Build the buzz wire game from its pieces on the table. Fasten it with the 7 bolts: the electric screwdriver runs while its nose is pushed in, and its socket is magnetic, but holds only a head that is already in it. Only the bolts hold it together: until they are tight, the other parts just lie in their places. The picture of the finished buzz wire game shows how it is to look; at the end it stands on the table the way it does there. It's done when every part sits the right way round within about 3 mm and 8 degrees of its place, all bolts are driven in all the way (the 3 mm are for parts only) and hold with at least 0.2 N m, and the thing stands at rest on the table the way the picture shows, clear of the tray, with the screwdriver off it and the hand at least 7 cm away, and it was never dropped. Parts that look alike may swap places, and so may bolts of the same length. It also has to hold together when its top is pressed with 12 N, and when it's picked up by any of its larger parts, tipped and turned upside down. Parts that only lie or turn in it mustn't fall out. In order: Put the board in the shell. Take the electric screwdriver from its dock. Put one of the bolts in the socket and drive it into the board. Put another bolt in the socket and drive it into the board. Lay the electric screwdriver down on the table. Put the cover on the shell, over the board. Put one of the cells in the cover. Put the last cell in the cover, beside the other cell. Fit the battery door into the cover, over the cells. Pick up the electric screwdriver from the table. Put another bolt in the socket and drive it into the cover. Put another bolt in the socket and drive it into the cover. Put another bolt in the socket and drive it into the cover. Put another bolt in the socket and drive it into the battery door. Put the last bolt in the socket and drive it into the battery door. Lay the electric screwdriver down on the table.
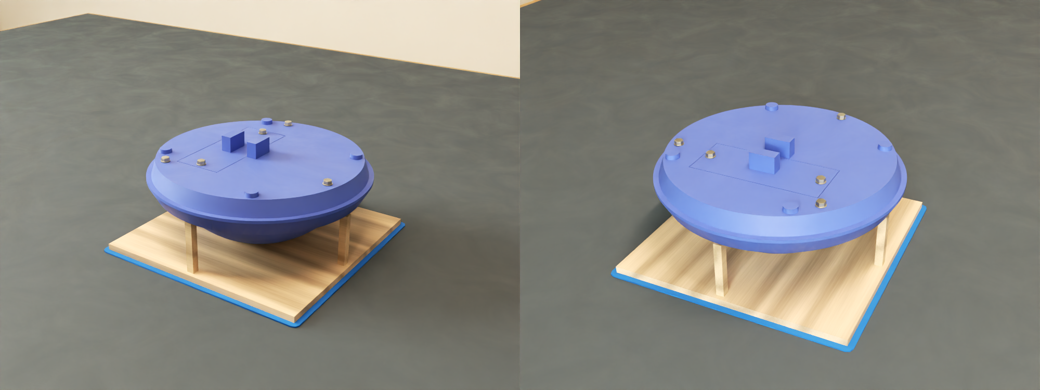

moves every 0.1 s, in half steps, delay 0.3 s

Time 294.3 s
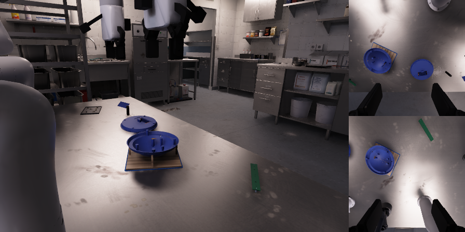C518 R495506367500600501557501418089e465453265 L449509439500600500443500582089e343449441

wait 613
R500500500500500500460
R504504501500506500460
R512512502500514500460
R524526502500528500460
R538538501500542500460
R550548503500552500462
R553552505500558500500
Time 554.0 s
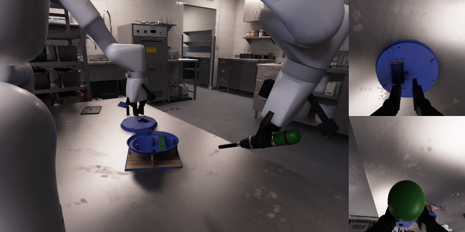C518 R555554365476593527426501432033e476452318 L460570479499600506432504427022e383449439

R491558474524510518500
R492554485514504512500
R495548491508502506500
R496540499
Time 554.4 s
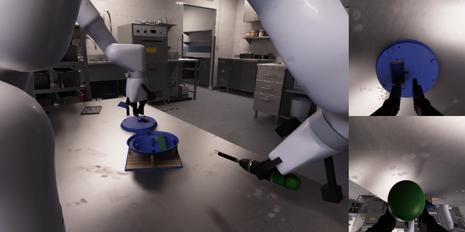C518 R554569356463576553419502442033e489458321 L460570479499600506432504427022e383449439

R500526497502502501500
R501512498
hold
hold
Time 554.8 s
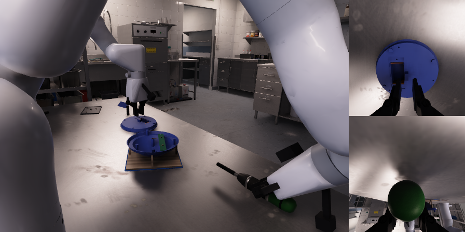C518 R553579355461572557418501443033e496464324 L460570479499600506432504427022e383449439

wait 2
R500500500
hold
R500502500
R500502500
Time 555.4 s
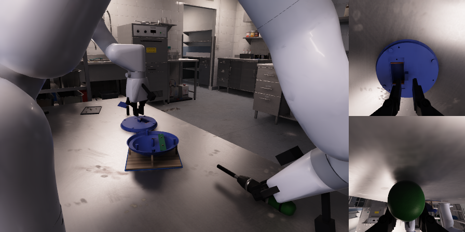C518 R553580354461572558417501444033e497465324 L460570479499600506432504427022e383449439

R498504499
hold
R500504500
hold
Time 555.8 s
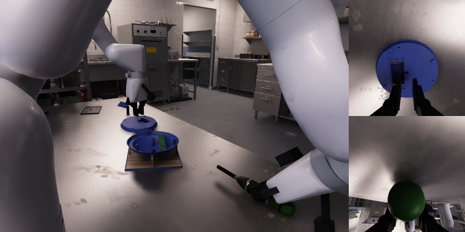C518 R553581354461572558417501444033e498465324 L460570479499600506432504427022e383449439

R500502500
R500498500
hold
hold
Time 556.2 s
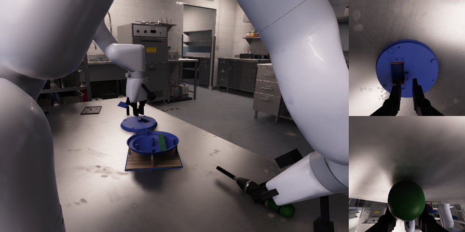C518 R553581354461572558417501444033e498465325 L460570479499600506432504427022e383449439

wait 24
R500500500500500500519
hold
hold
hold
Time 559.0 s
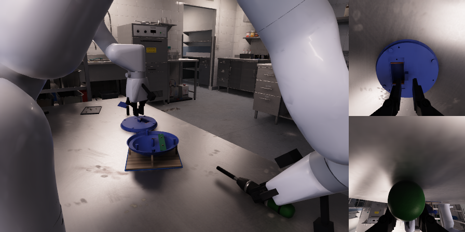C518 R553581354461572558417501444034e498465325 L460570479499600506432504427022e383449439

hold
R498492499 L500508500
R497478500 L501518498502498501500
R500464500 L500526500
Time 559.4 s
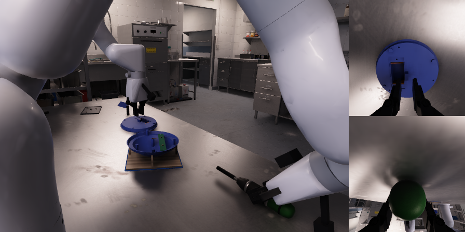C518 R553581355461572558417501444052e498465325 L460570479499600506432504427022e383449439

R499456502 L502524501
R500458500 L499522502
R500468500 L498520499500500500500
R498486499 L497514500
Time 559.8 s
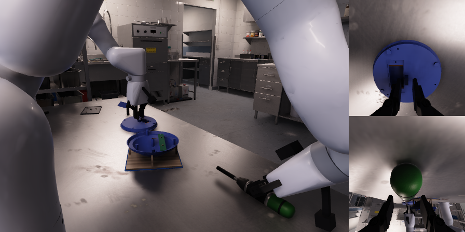C518 R553576354462572558417501444052e496463323 L460574479499600507433504426022e386449439

R500494500
hold
hold
hold
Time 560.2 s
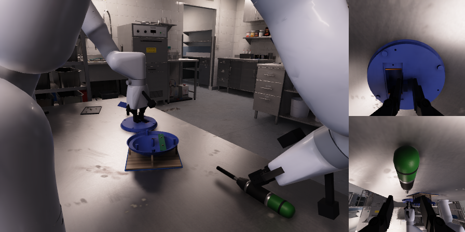C518 R553570355461572558417501444052e493460321 L460578479498600507433504426022e389451440

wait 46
L500500500500500500478
hold
hold
hold
hold
hold
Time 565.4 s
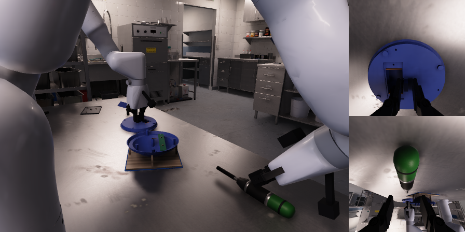C518 R553570354461572558417501444052e493460321 L460578479499600507433504426020e389450440

hold
hold
L500498500
L501486498
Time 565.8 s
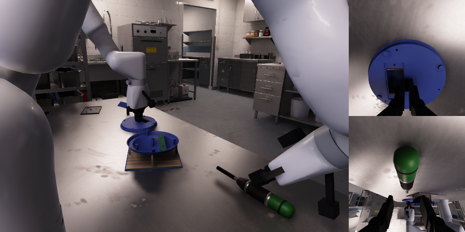C518 R553570354461572558417501444052e493460321 L460578480499600507433504426007e389450440

L503470500500498500500
L506456492500492500500
L505450481499482502500
L514446462500466500500
